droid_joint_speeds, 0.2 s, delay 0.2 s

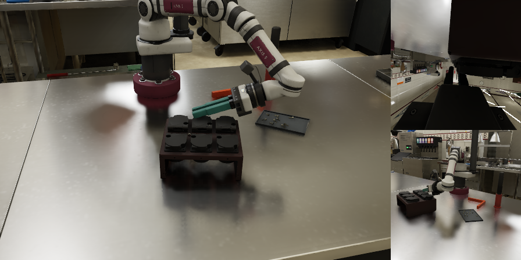R joints -31 76 53 -98 138 -89, 409 55 105, -20 -92 -33, 98 -22 1, 10. Camera 1201 -133 531, -84 19 -51, 22 98 1

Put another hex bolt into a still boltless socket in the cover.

[-0.19, -0.31, 0.34, 0.34, -0.32, -0.13, 0.87]
